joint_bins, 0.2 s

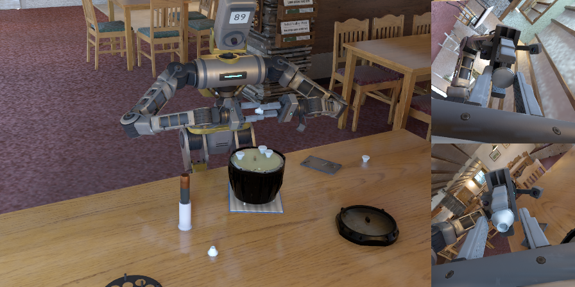R joints 53 47 -53 115 137 -36 -31, 400 -2 309, 1 100 0, 86 -1 -50, 46. L joints 49 46 -47 114 134 -41 61, 401 12 309, 0 -100 0, 50 0 87, 31. Torso joints 356. Base. Camera 1954 -676 991, -85 28 -44, 30 95 2

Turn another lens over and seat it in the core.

126 130 130 128 130 126 127 106 128 128 128 128 128 128 128 0 128 128 128 128
